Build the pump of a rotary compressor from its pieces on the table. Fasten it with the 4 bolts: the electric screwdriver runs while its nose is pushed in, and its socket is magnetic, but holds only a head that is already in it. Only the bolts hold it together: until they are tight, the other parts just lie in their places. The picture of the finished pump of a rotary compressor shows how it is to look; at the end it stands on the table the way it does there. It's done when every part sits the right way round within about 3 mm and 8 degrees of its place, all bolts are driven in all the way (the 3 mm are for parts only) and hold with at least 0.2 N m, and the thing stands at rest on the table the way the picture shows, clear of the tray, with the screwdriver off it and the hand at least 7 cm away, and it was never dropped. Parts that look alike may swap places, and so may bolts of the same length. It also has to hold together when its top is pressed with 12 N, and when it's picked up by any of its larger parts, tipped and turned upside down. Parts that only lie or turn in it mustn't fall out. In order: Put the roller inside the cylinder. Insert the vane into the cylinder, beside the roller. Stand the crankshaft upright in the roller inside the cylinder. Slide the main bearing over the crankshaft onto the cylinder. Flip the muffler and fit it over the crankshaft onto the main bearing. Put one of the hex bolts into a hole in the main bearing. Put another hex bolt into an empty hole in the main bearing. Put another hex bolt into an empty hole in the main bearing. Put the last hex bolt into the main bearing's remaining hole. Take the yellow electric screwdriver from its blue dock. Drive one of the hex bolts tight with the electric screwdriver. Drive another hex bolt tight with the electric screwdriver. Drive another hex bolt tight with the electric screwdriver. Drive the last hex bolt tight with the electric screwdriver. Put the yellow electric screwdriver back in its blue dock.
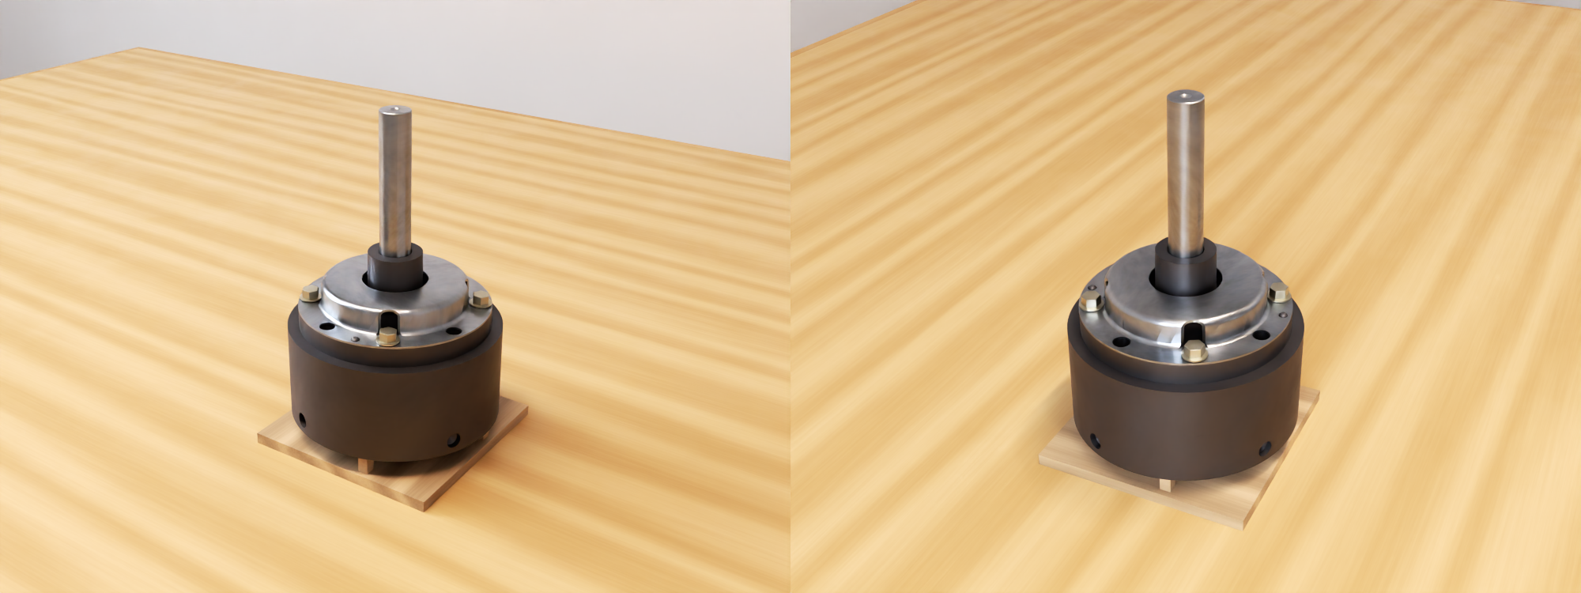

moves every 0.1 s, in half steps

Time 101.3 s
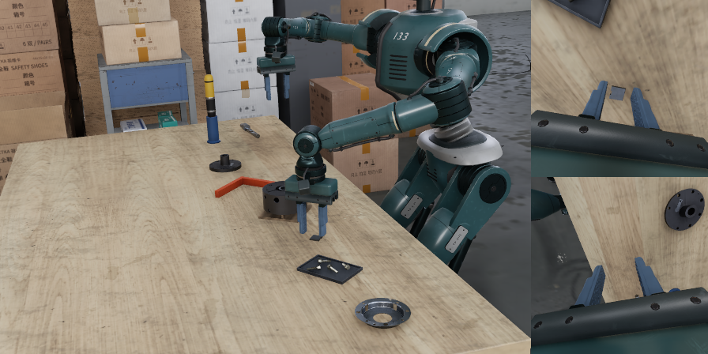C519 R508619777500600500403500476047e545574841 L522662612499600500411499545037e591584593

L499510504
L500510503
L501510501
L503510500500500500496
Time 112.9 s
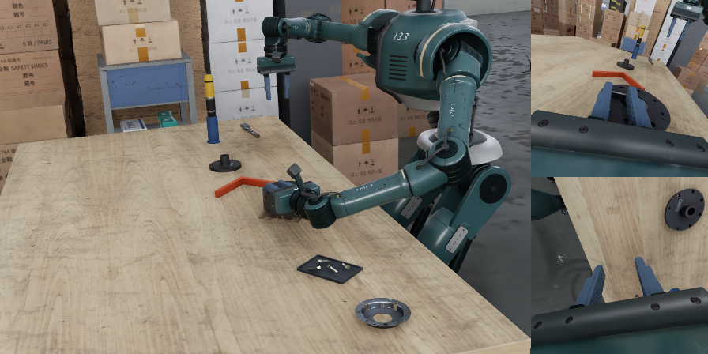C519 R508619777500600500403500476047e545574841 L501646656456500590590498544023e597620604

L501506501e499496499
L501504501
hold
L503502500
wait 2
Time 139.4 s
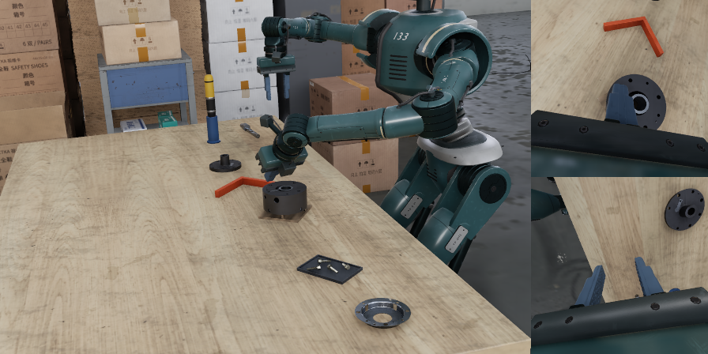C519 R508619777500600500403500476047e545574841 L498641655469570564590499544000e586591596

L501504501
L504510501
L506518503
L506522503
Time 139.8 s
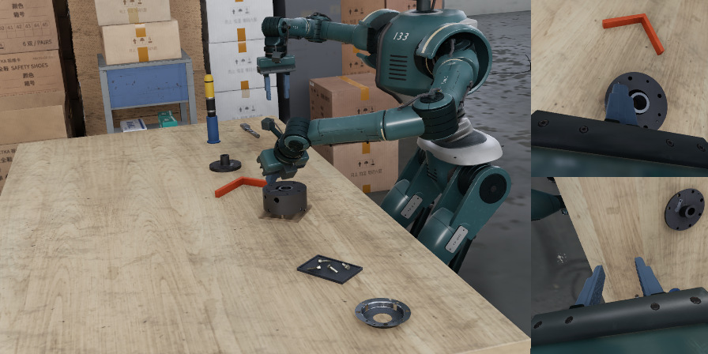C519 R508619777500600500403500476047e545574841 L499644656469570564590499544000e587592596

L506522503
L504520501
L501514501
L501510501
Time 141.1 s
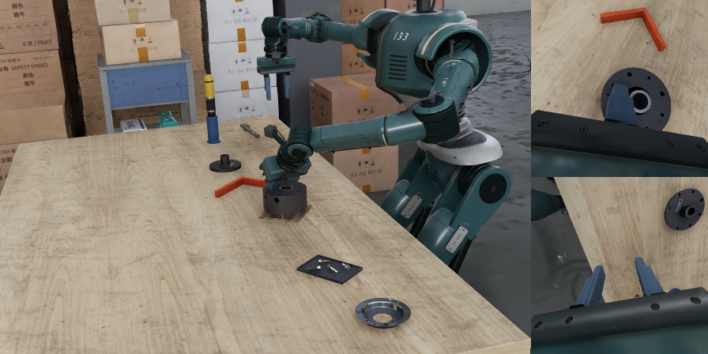C519 R508619777500600500403500476047e545574841 L500648657469570564590499545000e587594596

L507506501
hold
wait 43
L504506501
L506506503
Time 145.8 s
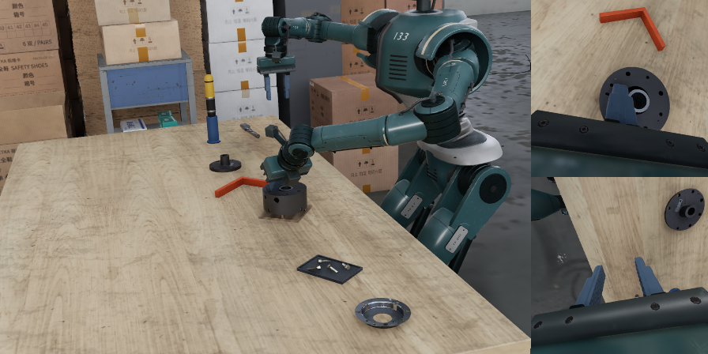C519 R508619777500600500403500476047e545574841 L500648657469570564589499545000e588594596

L506506503
L507506501
L507508501
hold
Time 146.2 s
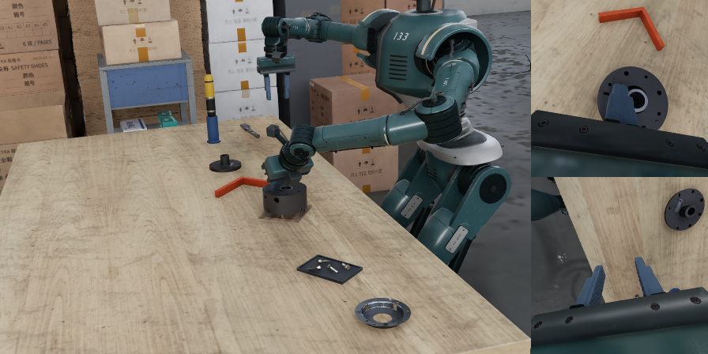C519 R508619777500600500403500476047e545574841 L501648657468570564589500545000e588594596

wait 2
L504506501
L504502501
L503498500
L501490499
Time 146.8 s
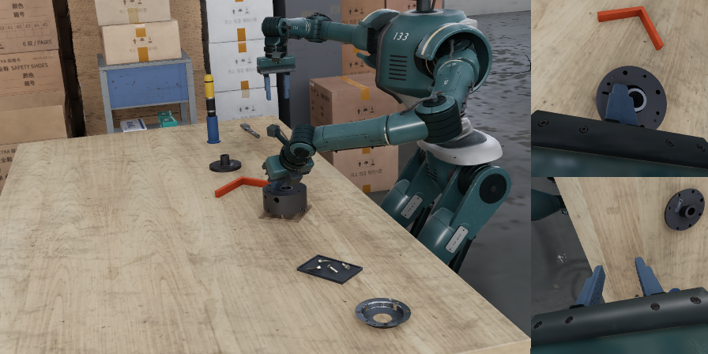C519 R508619777500600500403500476047e545574841 L501648657469570564590499544000e588594596

L499480499
L500476500
L500480500
L500488500
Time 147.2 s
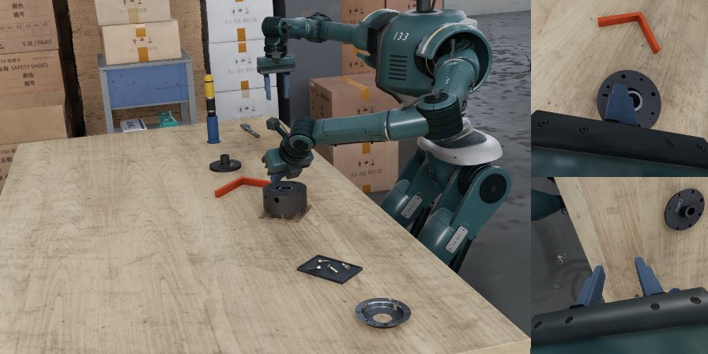C519 R508619777500600500403500476047e545574841 L501644657469570564590499545000e589592595

hold
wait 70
R499500501
R497504511 L500496500
R493512524 L500494500
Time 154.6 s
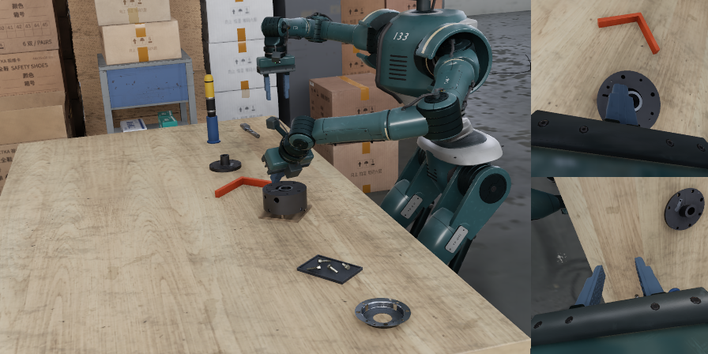C519 R508619777500600500403500476047e546575841 L501643657469570564590499544000e589592595

R486520542500498500500 L500488500
R479528561500496500503 L501482499
R473536578500496500500 L504478490496500499500
R470540589500496500496 L507476476490500496500
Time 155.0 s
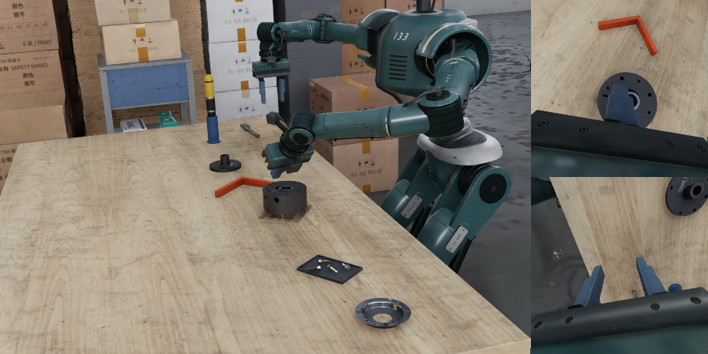C519 R504625790500600500403500474050e553577846 L502640656469571563590499545000e589590595

R470540595500496500500 L510474451486500491500
R468540596501496501497 L513470428480500489500
R468540596501496501500 L520466410473500487500
R468540596500496500500 L526466404472500486500e516460490
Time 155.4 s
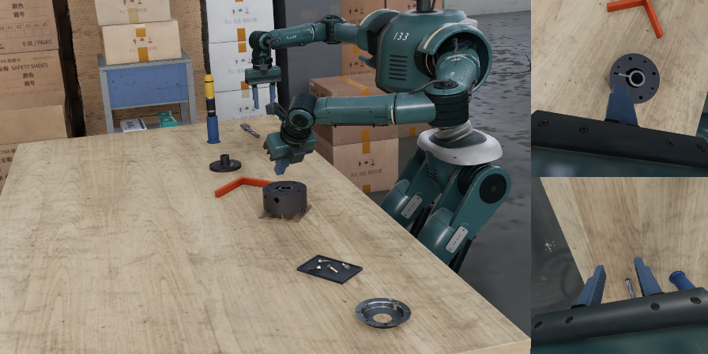C519 R497633810500600500404500471044e561578849 L505633642475582552589499545000e592585593

R470542595500496500500e514502506 L524470408472500486500
R471542593501496501500 L522472422476500487500
R471540590501496501500 L516480445483500491500
R471540590500496500503 L511492466489500494500
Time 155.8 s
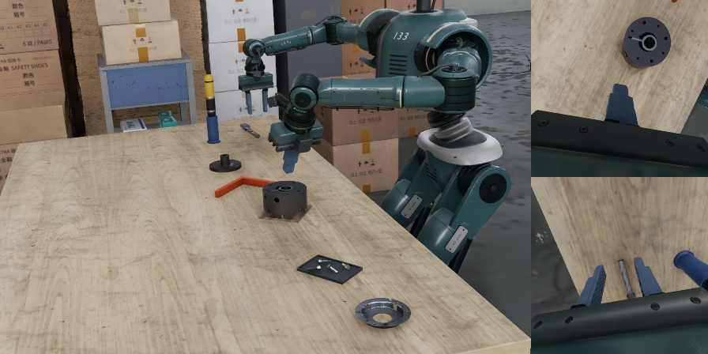C519 R491642830501600500405501468044e562578850 L510628625482591537589499545000e595578592

R470538589500496500500 L504498484
R471538588501496501495 L500500494
R473534580501496501500
R476530569501496501500
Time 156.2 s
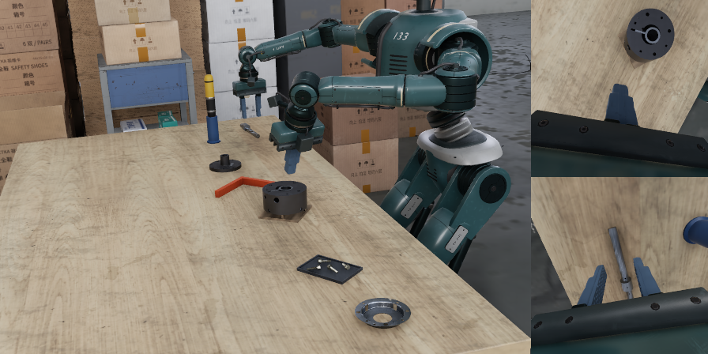C519 R485650849501600500406501466042e558580848 L510627623483592535589499545000e595577592

R483524551
R489516531
R494506514
hold
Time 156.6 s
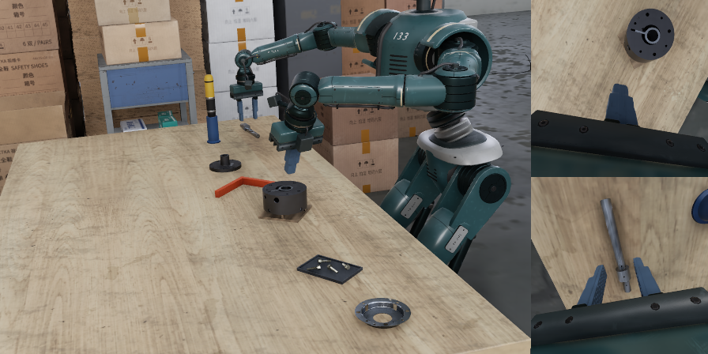C519 R482654857501600500406501465042e554582846 L510627623483592535589499545000e595577592

hold
hold
hold
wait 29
R500502500
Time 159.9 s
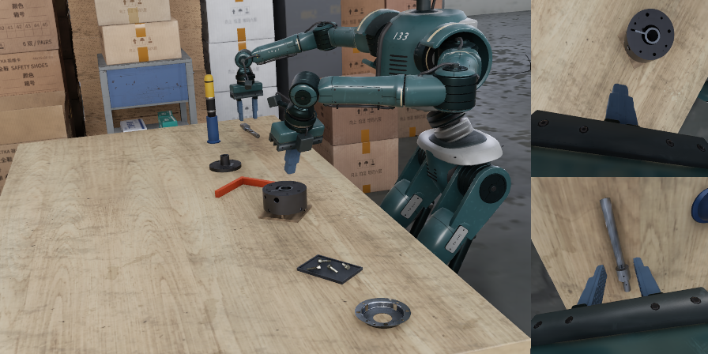C519 R482654857500600500406500465042e554582846 L510627623483592535589499545000e595577592

R501504499
R501510499500498500495
R503516497
R503522497500500500492
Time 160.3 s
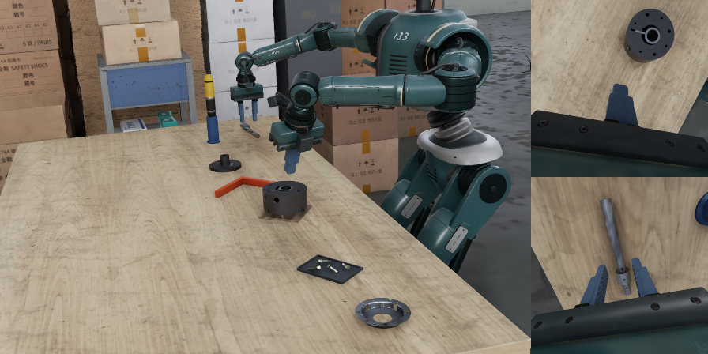C519 R482657856500600500407500464034e554582846 L510627623483592535589499545000e595577592

R503530497
R503534497500500500495e490502496
R500532497 Le497506500
R499526499e492504494
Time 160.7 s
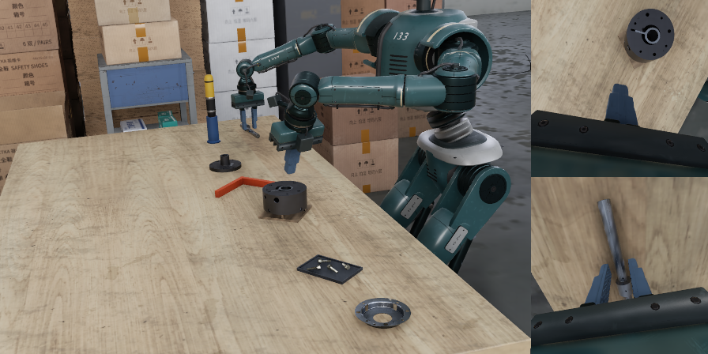C519 R483664856500600500407501464028e553584846 L510628623483592535589499545000e595578592

R500520500 Le499506501
R500510500
hold
hold
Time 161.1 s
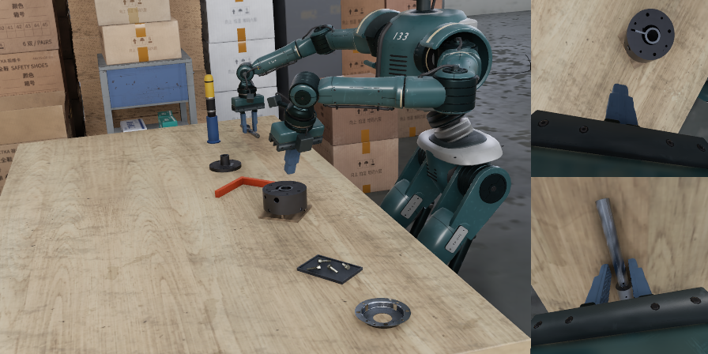C519 R483665856500600500407500464028e552585845 L510627623483592535589499545000e595578592

R500500500500500500472
hold
hold
hold
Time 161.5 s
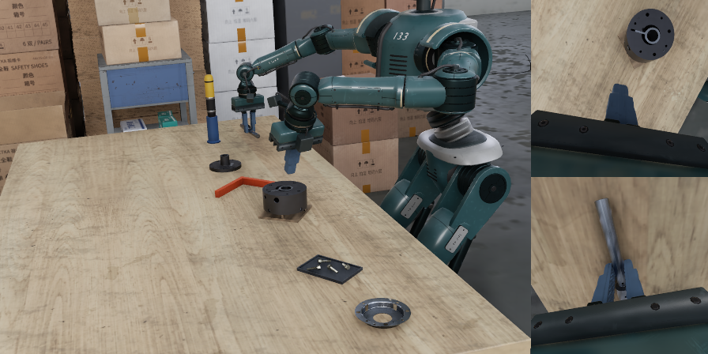C519 R483665856500600500407500464016e552585845 L510627623483592535589499545000e595578592

hold
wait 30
R500498500 L500496503500498497500
R500492500 L499486507499494496500
R501484501 L500484508499492496500
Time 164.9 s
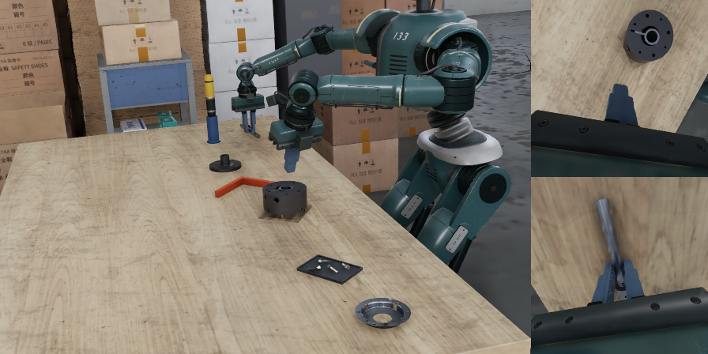C519 R483665856501600500407501464016e552585845 L510626624484593534588498547000e594578592

R500474503
R501462496497500500500
R504454482494500500500
R507448462489502497500
